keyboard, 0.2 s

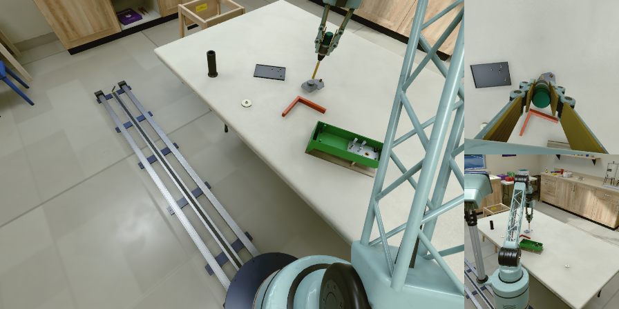R 378 498 855, -1 100 1, 91 1 -42, 33. Base. Head 2 57. Camera 664, 0 84 55, 100 0 0

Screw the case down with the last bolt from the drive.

> w1 e4 x32
